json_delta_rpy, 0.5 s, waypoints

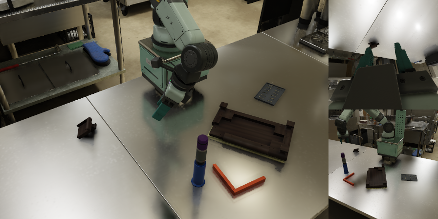R 379 -329 278, -34 -33 -88, 68 -73 1, 50. Camera 972 -709 882, -63 42 -65, 56 83 0

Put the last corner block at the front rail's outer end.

{"arm": {"position": {"x": -164.8, "y": -73.4, "z": -44.5}, "rotation": {"roll": -15.1, "pitch": 16.0, "yaw": 9.1}, "grip": 0.56}}
